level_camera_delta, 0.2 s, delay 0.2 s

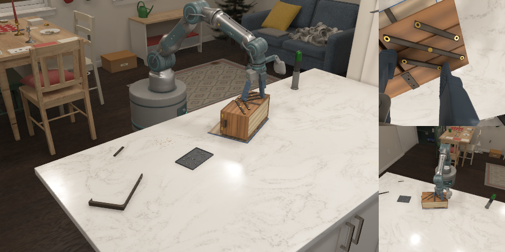R 340 765 1747, 16 98 7, 92 -18 35, 85. Base. Camera 1674, -1 47 88, 100 1 0

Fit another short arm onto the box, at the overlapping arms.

R501497501500500500501 B500500500
